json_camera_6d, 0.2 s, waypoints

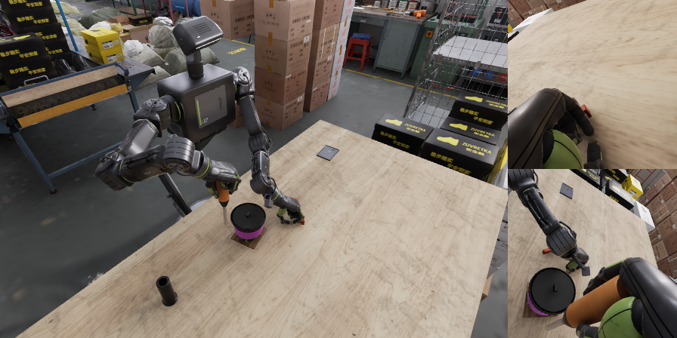R -92 67 824, 1 75 66, 85 -35 40, 28, tips 14 26 124, 24 70 125, 6 68 125, -10 43 56, -22 42 51. L 150 221 1117, 10 88 46, -99 11 1, 2, tips 18 -34 107, 18 -60 108, 6 -43 74, -10 -40 66, -21 -39 60. Base. Camera 884, -1 -77 -64
{"right": {"position": [-0.092, 0.067, 0.824], "rotation": [-0.534, -0.554, 0.639, 0.845, -0.354, 0.399], "gripper": 0.028, "thumb": [0.014, 0.026, 0.124], "index": [0.024, 0.070, 0.125], "middle": [0.006, 0.068, 0.125], "ring": [-0.010, 0.043, 0.056], "little": [-0.022, 0.042, 0.051]}, "left": {"position": [0.150, 0.221, 1.117], "rotation": [0.039, 0.463, -0.886, -0.994, 0.110, 0.014], "gripper": 0.002, "thumb": [0.018, -0.034, 0.107], "index": [0.018, -0.060, 0.108], "middle": [0.006, -0.043, 0.074], "ring": [-0.010, -0.040, 0.066], "little": [-0.021, -0.039, 0.060]}, "base": [0.000, 0.000, 0.000]}

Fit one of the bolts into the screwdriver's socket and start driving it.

{"right": {"position": [-0.092, 0.065, 0.824], "rotation": [-0.534, -0.554, 0.639, 0.846, -0.355, 0.399], "gripper": 0.013, "thumb": [0.016, 0.047, 0.118], "index": [0.022, 0.059, 0.123], "middle": [0.006, 0.059, 0.122], "ring": [-0.010, 0.043, 0.056], "little": [-0.021, 0.041, 0.051]}, "left": {"position": [0.151, 0.221, 1.118], "rotation": [0.038, 0.462, -0.886, -0.994, 0.111, 0.015], "gripper": 0.002, "thumb": [0.018, -0.034, 0.107], "index": [0.019, -0.059, 0.108], "middle": [0.006, -0.044, 0.075], "ring": [-0.010, -0.040, 0.065], "little": [-0.021, -0.039, 0.059]}, "base": [0.000, 0.000, 0.000]}
